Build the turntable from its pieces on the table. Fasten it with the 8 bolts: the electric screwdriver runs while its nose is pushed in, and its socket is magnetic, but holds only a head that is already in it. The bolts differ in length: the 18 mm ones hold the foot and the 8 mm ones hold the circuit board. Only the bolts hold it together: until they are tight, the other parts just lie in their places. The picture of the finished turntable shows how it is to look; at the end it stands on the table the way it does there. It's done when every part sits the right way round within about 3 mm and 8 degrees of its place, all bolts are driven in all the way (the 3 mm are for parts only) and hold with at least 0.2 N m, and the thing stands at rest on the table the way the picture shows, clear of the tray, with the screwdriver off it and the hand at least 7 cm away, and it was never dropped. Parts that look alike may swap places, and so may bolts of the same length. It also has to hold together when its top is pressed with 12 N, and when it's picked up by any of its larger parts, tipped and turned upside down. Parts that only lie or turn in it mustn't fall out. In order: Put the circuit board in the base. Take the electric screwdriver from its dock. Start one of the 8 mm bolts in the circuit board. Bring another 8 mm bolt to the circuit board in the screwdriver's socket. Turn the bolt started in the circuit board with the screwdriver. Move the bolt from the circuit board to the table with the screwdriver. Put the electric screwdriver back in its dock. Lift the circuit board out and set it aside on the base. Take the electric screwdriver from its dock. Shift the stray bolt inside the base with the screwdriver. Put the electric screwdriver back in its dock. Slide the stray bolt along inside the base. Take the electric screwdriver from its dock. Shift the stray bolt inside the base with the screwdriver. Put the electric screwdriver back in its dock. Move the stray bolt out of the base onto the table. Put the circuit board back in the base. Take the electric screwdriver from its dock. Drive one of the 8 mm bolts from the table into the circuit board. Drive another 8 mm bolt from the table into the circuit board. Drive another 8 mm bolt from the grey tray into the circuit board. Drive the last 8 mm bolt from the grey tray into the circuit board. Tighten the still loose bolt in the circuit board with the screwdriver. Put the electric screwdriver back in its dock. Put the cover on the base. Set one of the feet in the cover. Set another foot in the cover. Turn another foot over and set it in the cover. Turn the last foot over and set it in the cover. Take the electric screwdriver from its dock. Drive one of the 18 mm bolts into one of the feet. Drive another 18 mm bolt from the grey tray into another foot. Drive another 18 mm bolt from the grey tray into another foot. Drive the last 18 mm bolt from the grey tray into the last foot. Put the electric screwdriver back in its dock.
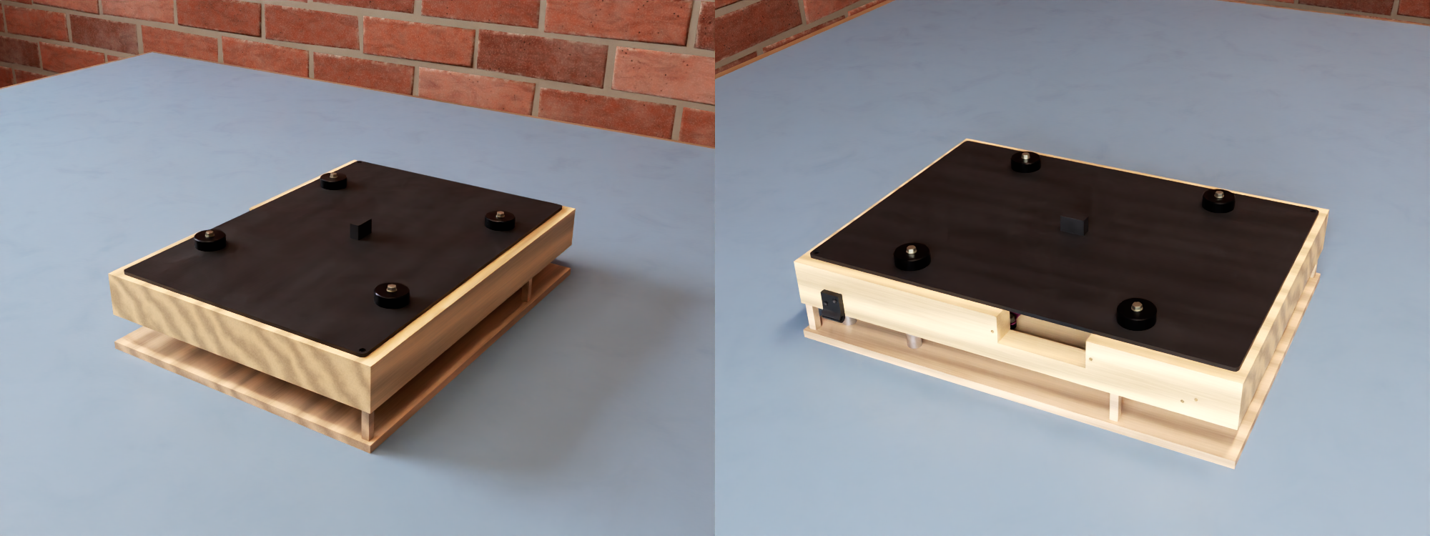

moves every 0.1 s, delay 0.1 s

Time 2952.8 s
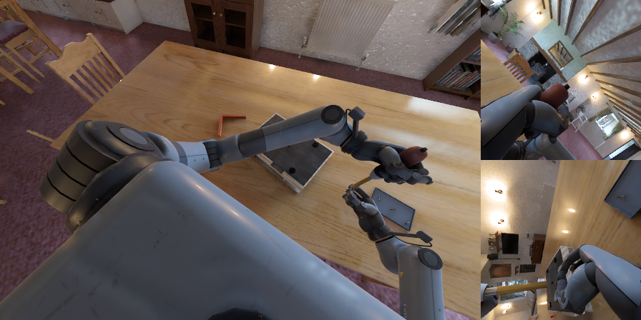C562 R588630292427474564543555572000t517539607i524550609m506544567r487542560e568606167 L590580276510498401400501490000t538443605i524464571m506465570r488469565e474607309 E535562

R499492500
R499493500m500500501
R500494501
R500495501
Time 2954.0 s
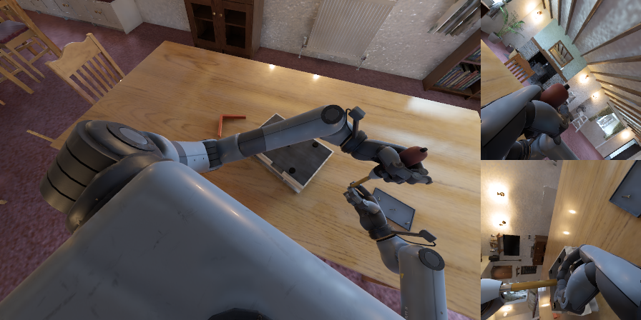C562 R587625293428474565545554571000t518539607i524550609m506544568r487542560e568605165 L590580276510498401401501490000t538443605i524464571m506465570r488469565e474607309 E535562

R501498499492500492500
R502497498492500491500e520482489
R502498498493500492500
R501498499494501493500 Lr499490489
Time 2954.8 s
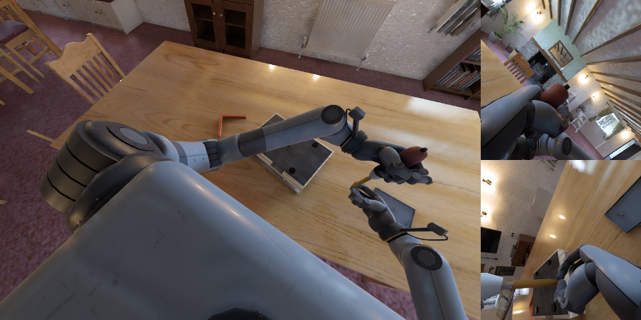C562 R588625292426497568554557562000t518539607i524550609m506544568r487542560e578596160 L590580276510498400400501490000t538443605i524464571m506465570r488469565e474607309 E535562

hold
R500499499
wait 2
R500500500 L500500500
R500501500t501503498i500498499m500500499
hold
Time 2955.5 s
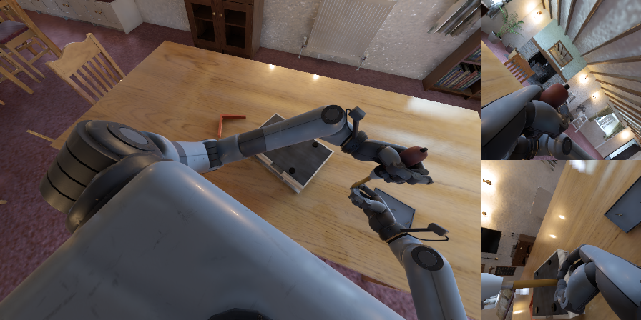C562 R588626292426497568554557562000t518539607i524550609m506544568r487542560e578596160 L590580276510498400400501490000t538443605i524464571m506465570r488469565e475607309 E535562

R499500499t501502499i500499499
Rt501501499m500500501r500500501
Rm500500502r500499502
R500501499m500500503
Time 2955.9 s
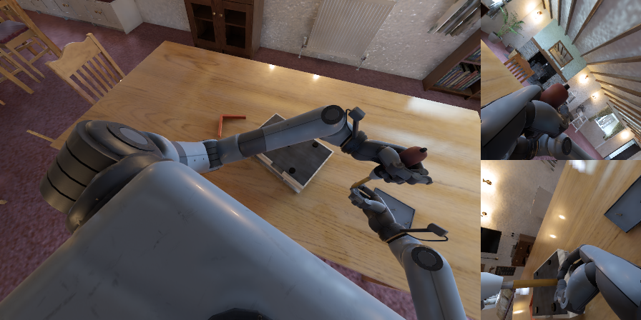C562 R588626292426497568554557562000t518539607i524550609m506544568r487541561e578596160 L590580276510498401400501490000t538443605i524464571m506465570r488469565e475607309 E535562

Rt500501500m500500503r500499502
R500502499i500499500r500500502
R499503500m500500502r500500502
R499505500
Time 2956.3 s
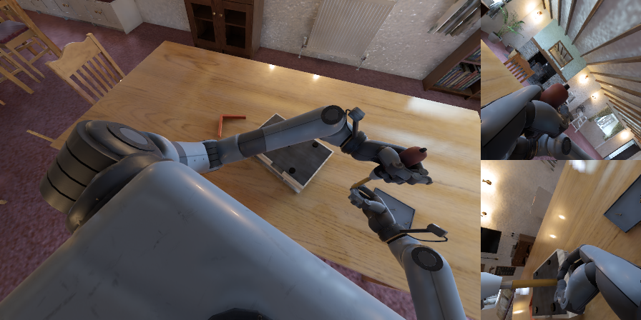C562 R588627292426497568554557562000t517539608i524550609m506544571r487541563e578596160 L590580276510498401400501490000t538443605i524464571m506465570r488469565e474607309 E535562

R500506500t500500499r500500501
R500508500m500500501r500500501
R501510501i500499499
R501510500
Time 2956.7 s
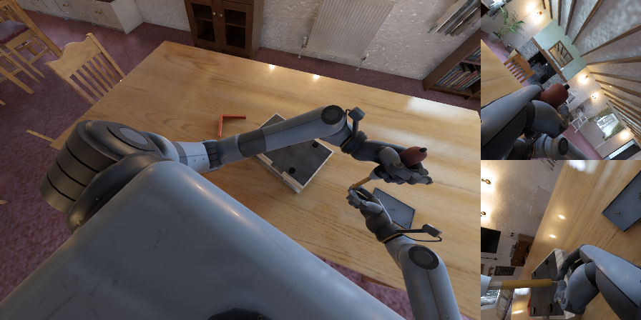C562 R588630292426497568554557562000t517538607i524549609m506544572r487541564e577598161 L590580276510498401400501490000t538443605i524464571m506465570r488469565e475607309 E535562

R501510499t500501500
R502508497500500499500
R505505495
R504502496
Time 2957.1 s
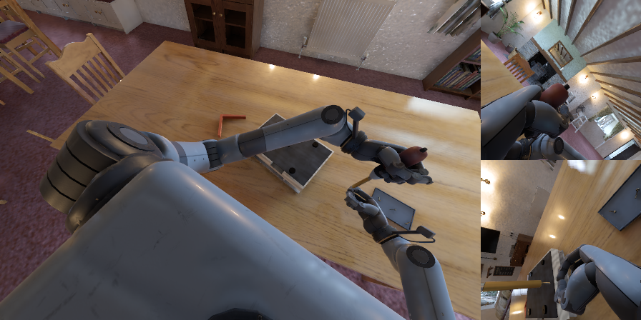C562 R589634291426497568555556562000t517539607i524550609m506544572r487541565e576599162 L590580276510498401400501490000t538443605i524464571m506465570r488469565e475607309 E535562

hold
hold
R500500500
hold
hold
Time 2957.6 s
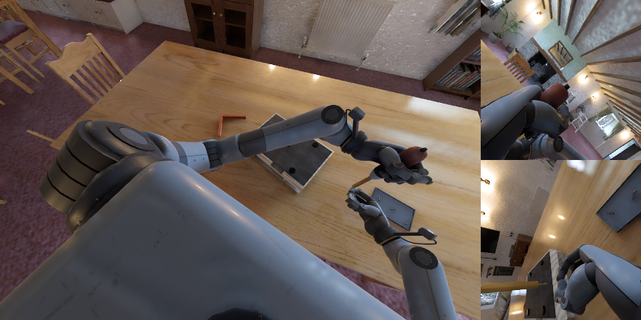C562 R590634290426497568555556562000t517539607i524550609m506544572r487541565e576599162 L590580276510498401400501490000t538443605i524464571m506465570r488469565e475607309 E535562

hold
hold
hold
hold
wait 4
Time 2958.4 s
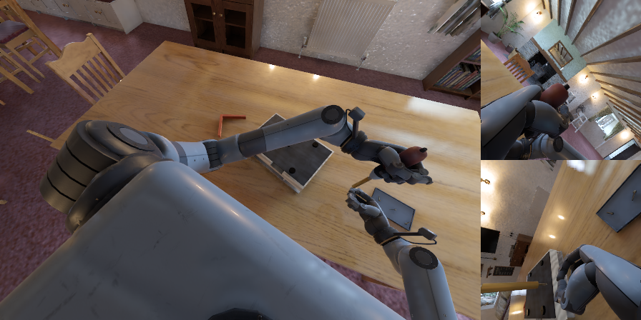C562 R590634290426497568555556562000t517539607i524550609m506544572r487541565e576599162 L590580276510498401400501490000t538443605i524464571m506465570r488469565e475607309 E535562

hold
hold
hold
Lr499490490
hold
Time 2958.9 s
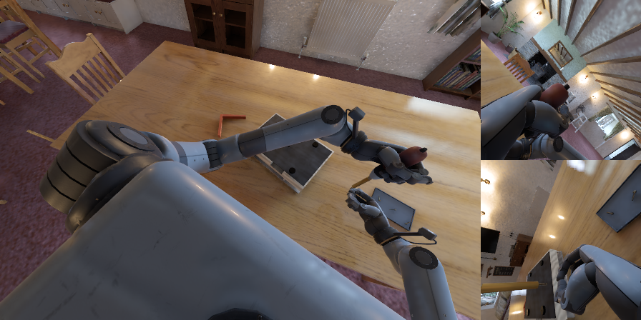C562 R590634290426497568555556562000t517539607i524550609m506544572r487541565e576599162 L590580276510498401400501490000t538443605i524464571m506465570r488468565e475607309 E535562

hold
Lr499490489
hold
hold
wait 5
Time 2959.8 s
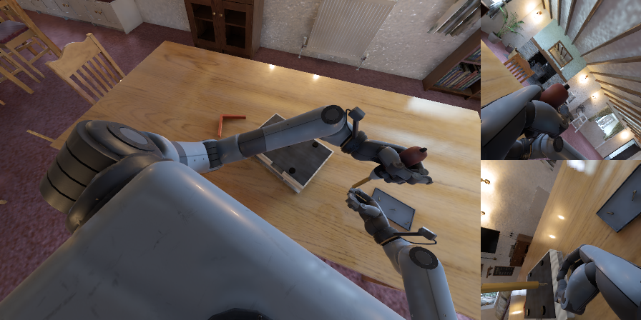C562 R590634290426497568555556562000t517539607i524550609m506544572r487541565e576599162 L590580276510498401400501490000t538443605i524464571m506465571r488468566e475607309 E535562

hold
hold
hold
hold
hold
Lr499490488
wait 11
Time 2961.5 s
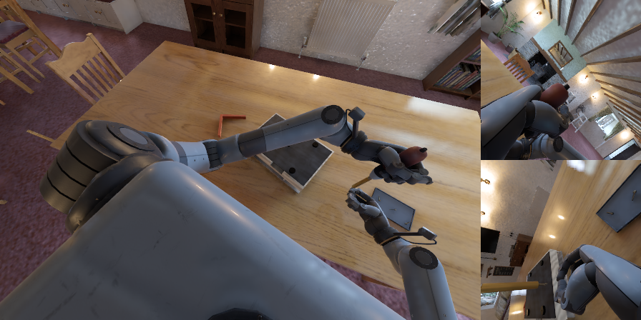C562 R590634290426497568555556562000t517539607i524550609m506544572r487541565e576599162 L590580276510498401400501490000t538443605i524464571m506465570r488469565e475607309 E535562

hold
hold
hold
hold
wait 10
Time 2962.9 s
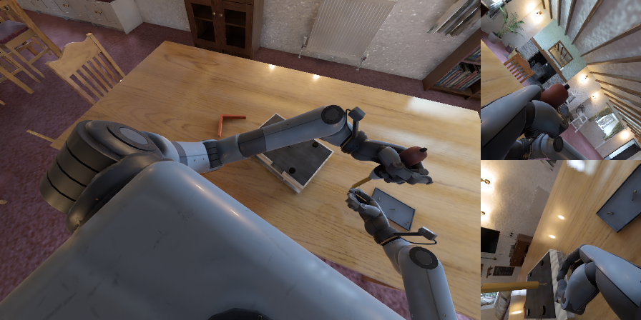C562 R590634290426497568555556562000t517539607i524550609m506544572r487541565e576599162 L590580276510498401400501490000t538443605i524464571m506465570r488469565e475607309 E535562

hold
hold
hold
hold
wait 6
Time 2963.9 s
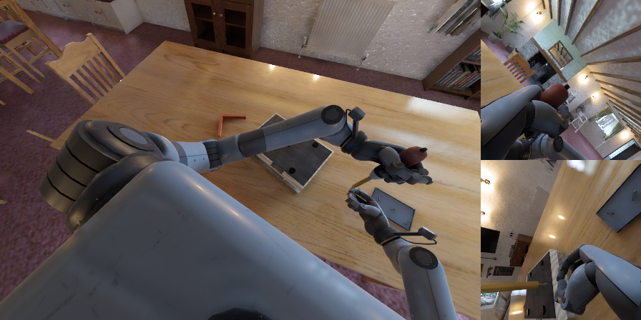C562 R590634290426497568555556562000t517539607i524550609m506544572r487541565e576599162 L590580276510498401400501490000t538443605i524464571m506465570r488469565e475607309 E535562

hold
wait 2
L499500505
L498501511
L497502522
